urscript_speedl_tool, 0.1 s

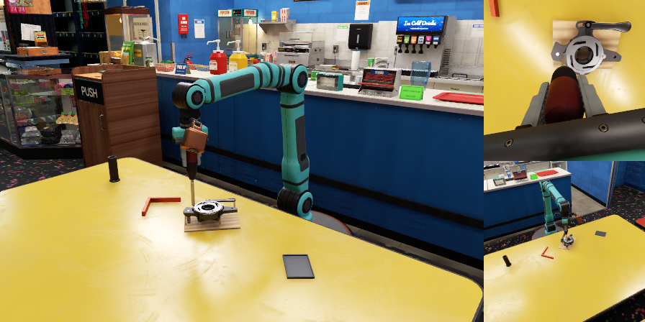R -172 428 1232, 0 100 -1, 92 0 38, 37. Base. Camera 1424, 0 33 95, 100 0 0

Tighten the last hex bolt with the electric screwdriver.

speedl(in_tool([0.006, 0.004, 0.025, 0.00, 0.00, 0.00]), a=5)
rq_move(193)
set_base([0.000, 0.000, 0.00])
